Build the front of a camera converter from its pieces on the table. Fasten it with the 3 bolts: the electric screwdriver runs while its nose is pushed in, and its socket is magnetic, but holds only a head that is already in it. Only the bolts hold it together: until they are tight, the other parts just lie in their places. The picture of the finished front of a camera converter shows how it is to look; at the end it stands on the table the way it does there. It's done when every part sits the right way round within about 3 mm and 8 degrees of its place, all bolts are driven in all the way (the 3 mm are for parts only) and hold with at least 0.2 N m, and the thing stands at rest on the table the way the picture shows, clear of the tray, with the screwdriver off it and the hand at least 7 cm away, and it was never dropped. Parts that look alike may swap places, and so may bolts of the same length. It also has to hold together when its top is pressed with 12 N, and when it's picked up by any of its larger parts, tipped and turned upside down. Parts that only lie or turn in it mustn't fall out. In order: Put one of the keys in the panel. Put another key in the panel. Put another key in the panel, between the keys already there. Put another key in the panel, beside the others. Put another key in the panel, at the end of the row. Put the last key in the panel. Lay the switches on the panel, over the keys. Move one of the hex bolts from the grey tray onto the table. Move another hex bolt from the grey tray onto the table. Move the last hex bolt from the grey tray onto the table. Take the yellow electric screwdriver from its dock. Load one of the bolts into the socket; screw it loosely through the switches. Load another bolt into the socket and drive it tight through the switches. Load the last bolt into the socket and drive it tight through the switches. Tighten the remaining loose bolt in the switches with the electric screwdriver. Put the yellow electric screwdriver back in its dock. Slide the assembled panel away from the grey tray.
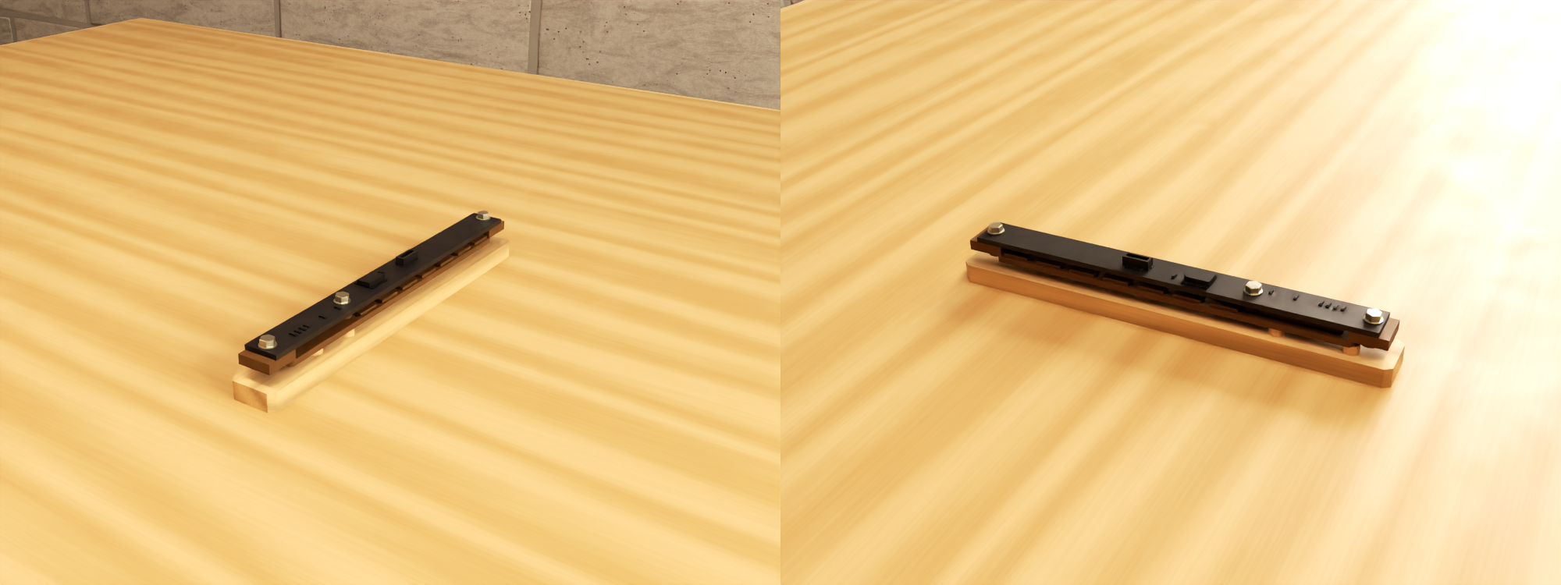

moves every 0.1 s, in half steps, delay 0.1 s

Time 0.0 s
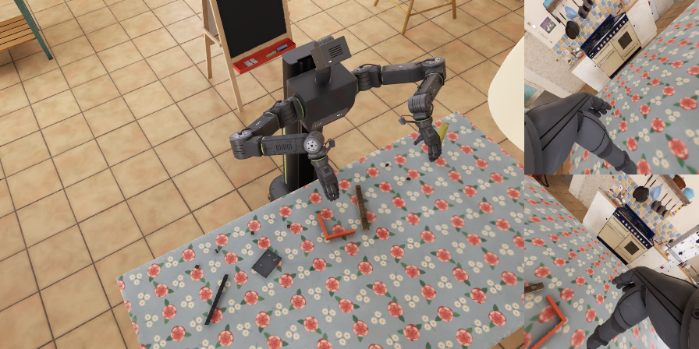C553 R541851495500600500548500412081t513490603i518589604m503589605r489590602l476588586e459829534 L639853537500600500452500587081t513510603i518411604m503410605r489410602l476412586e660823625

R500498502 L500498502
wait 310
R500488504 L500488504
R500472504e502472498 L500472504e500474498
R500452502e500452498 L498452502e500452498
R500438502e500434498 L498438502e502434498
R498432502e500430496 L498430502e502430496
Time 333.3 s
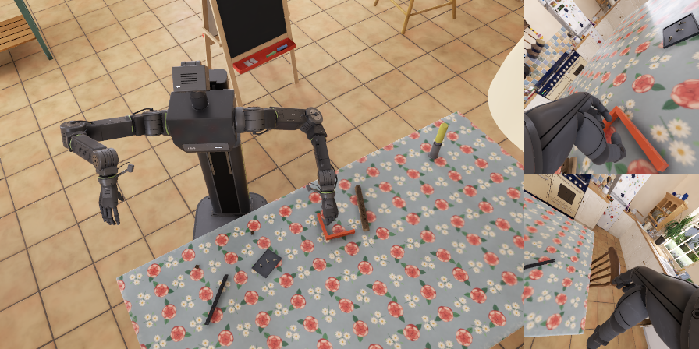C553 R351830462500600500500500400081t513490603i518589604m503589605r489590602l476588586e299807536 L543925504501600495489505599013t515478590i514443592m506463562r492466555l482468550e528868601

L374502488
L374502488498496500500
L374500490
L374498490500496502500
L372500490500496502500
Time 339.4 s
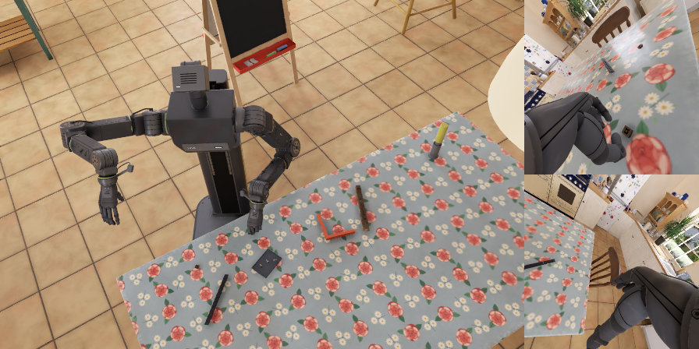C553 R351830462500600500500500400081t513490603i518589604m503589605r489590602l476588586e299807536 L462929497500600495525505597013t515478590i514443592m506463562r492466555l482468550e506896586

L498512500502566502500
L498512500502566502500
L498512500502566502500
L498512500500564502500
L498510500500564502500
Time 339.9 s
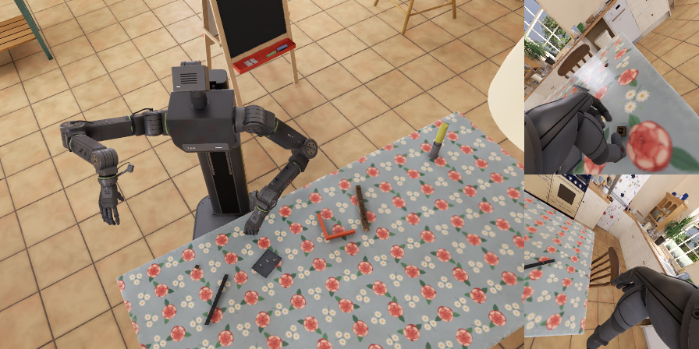C553 R351830461500600500500500400081t513490603i518589604m503589605r489590602l476588586e299807536 L461933497498600497572503569013t515478590i514443592m506463562r492466555l482468550e523886573

L498510500500564502500
L498510500502562502500
L498510500502556500500
L498510502502542500500
L498514502500526500500
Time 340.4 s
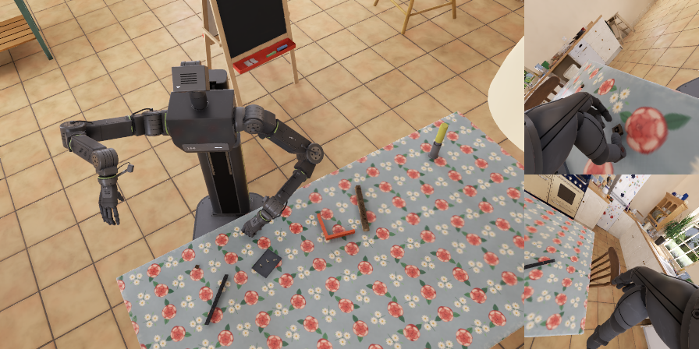C553 R351830461500600500500500400081t513490603i518589604m503589605r489590602l476588586e299807536 L461935497497600499596503528013t515478590i514443592m506463562r492466555l482468550e527881561

L500518502
L500522502
L500518502
hold
hold
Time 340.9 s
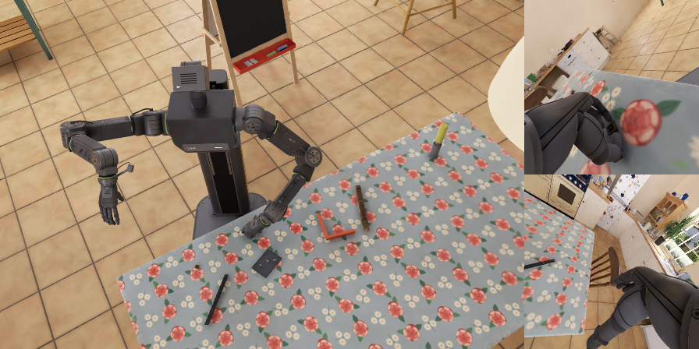C553 R351830462500600500500500400081t513490603i518589604m503589605r489590602l476588586e299807536 L460939497496600500598504517013t515479590i514443591m506463562r492466555l482468550e525882558

Lt499499501
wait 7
Lt499499501
hold
Li499500500
hold
hold
Lt499500501
hold
hold
L500504500
L500506498
L500506496t499498501i500503501
L500506496t500496500i501505500
hold
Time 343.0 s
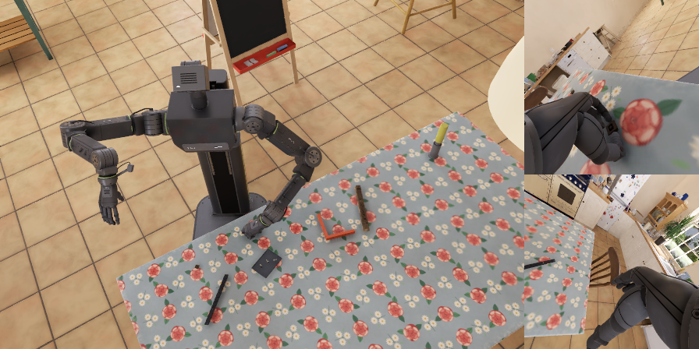C553 R351829462500600500500500400081t513490603i518589604m503589605r489590602l476588586e299807536 L460939496497600500598503517011t515477590i514444591m506463562r492466555l482468550e525882558

Li501505500
Lt500498501i500504501
Lt500498501i500504501
Lt500502500i499500500
Lt500499499i500502499m500500499r500500499l500499499
Lt500497498i501503498m500500497r500500497l501500498
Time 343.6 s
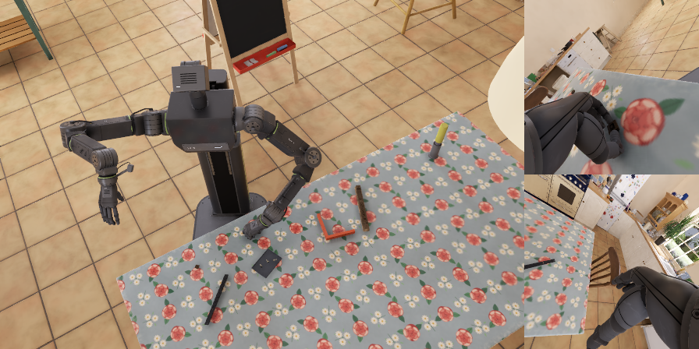C553 R350830462500600500500500400081t513490603i518589604m503589605r489590602l476588586e299807536 L460939496497600500598503517005t515475590i515450591m506463562r492466555l482468550e525882558

Ll501499498
Lt500496500i500504499m500500497l501499498
Li500504499m500500497r500500498l501500498
Lr500500498l500500498
Lm500500497r500500498l500500498
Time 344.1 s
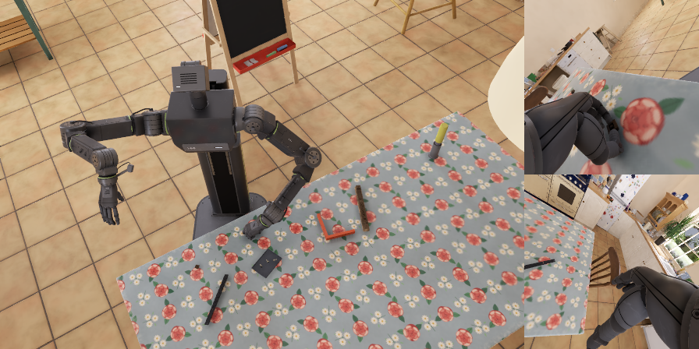C553 R351830462500600500500500400081t513490603i518589604m503589605r489590602l476588586e299807536 L460940496496600500598504517004t515474589i515450591m506463558r492466552l483467547e525882558

Lr500500498l500500498
Lm500500498r500500498
Lm500500498r500500498l500500498
L502498502l500499499
L500482504m500499498r499499498l500499499
L502458504i501505499
L508430502t501495498l500499499
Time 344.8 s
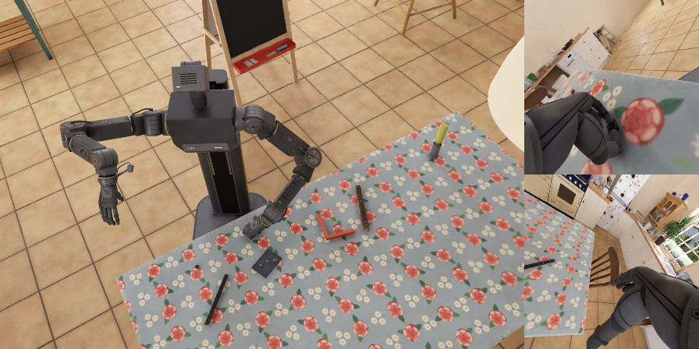C553 R351830461500600500500500400081t513490603i518589604m503589605r489590602l476588586e299807536 L460939496497600500598503517005t515474590i515450591m506463554r492466548l482466544e525882558

L520418501500496500500i501505498r500499499
L546430500500486500500i501505498
L574450496500476502500
L594472497500470502500r500499500
L602482497500468502500e543434541
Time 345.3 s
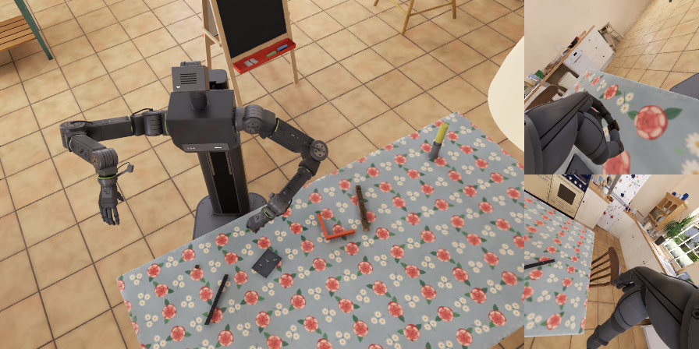C553 R350830461500600500500500400081t513490603i518589604m503589605r489590602l476588586e299807536 L467925495497600499597503524005t515474590i516451592m506462553r492465547l482465543e533873560

L604488497500468500500t500495498
L602490495500468500500
L602490495500468498500
L602490497500468498500
L604490501500468498500e519426521
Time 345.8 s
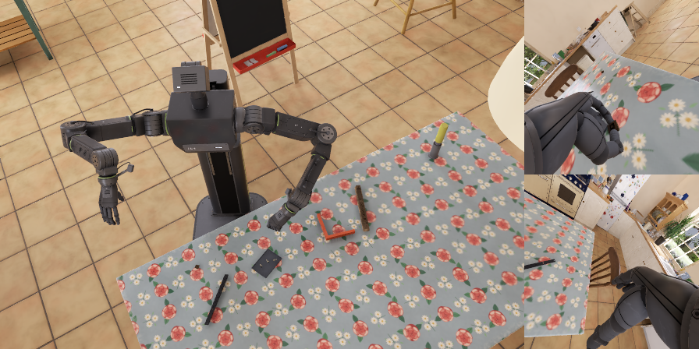C553 R351830461500600500500500400081t513490603i518589604m503589605r489590602l476588586e299808536 L490922494496600498588504547005t515473590i516451592m506462553r492464547l482465543e542856568

L604490503500468500500
L604490511500468500500
L601490517500468500500
L603494525500466498500
L601498529500466498500e478540565
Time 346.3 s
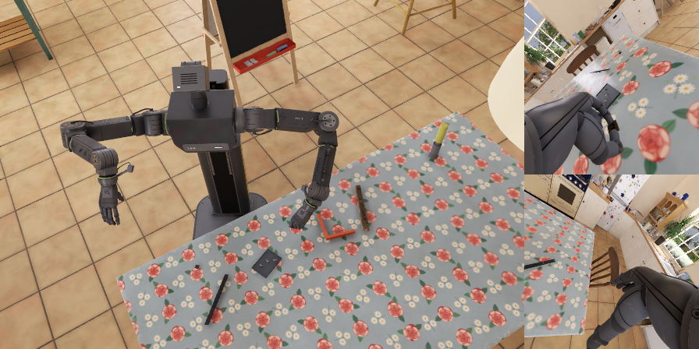C553 R351830461500600500500500400081t513490603i518589604m503589605r489590602l476588586e299807536 L513919495496600497574505567004t514473590i516451592m506462553r492464547l482465543e543849578

L601504535502466498500
L599508539502466498500
L597510543502466498500e468544551
L594512549500468498500
L590516555500468500500
